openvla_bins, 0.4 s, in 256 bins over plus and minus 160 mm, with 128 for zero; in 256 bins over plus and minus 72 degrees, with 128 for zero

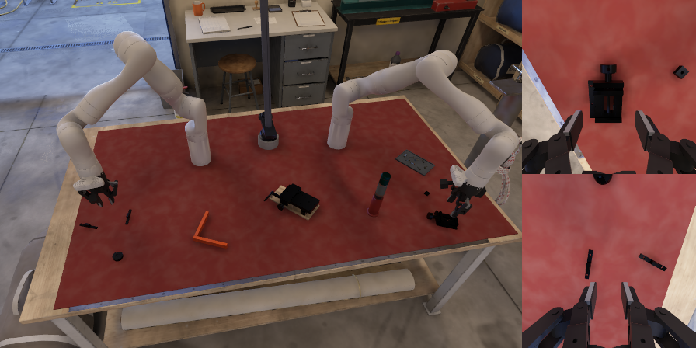R -572 95 1256, 0 70 72, -97 19 -18, 32. L 723 119 1287, -9 68 72, 21 -70 68, 65. Camera 1093, 0 -70 -71

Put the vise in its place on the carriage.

67 152 139 128 156 156 94 128 128 128 128 128 128 195
